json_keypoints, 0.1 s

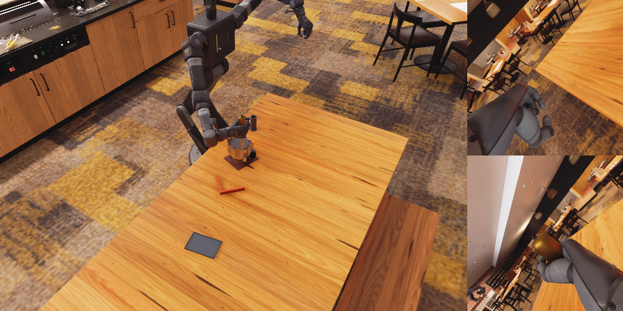R 514 -426 295, -1 100 8, 100 0 8, 0, tips 35 64 102, 20 38 68, 5 37 67, -10 33 62, -22 32 59. L 427 396 398, 0 0 -100, -94 34 0, 7, tips 18 -31 106, 18 -63 108, 6 -44 74, -10 -40 66, -21 -39 60. Base. Camera 1278 -1679 1383, -42 61 -67, 83 55 -2
{"right": {"points": [515.3, -545.2, 285.5, 504.5, -425.6, 294.2, 524.4, -425.6, 295.8], "thumb": [34.6, 63.9, 102.3], "index": [20.0, 37.7, 68.1], "middle": [5.2, 36.8, 67.4], "ring": [-9.6, 32.9, 62.2], "little": [-21.5, 31.9, 59.4]}, "left": {"points": [427.4, 395.8, 518.0, 414.6, 400.4, 398.0, 439.9, 391.1, 398.0], "thumb": [17.7, -31.2, 106.2], "index": [17.8, -62.8, 107.6], "middle": [6.2, -43.6, 73.9], "ring": [-9.8, -40.1, 65.8], "little": [-20.9, -39.1, 59.5]}, "base": [0.0, 0.0, 0.000]}

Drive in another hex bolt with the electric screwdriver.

{"right": {"points": [514.8, -545.2, 280.4, 503.9, -425.7, 290.4, 523.9, -425.7, 291.9], "thumb": [33.9, 65.5, 101.3], "index": [21.0, 44.5, 58.0], "middle": [4.6, 44.9, 56.6], "ring": [-11.0, 43.8, 54.3], "little": [-21.6, 40.9, 47.4]}, "left": {"points": [427.6, 395.5, 518.1, 414.9, 400.2, 398.1, 440.0, 391.0, 398.1], "thumb": [17.7, -31.0, 105.7], "index": [18.0, -61.9, 107.5], "middle": [6.0, -43.9, 74.4], "ring": [-9.8, -40.2, 65.8], "little": [-20.7, -39.1, 59.2]}, "base": [-0.1, 0.2, 0.000]}
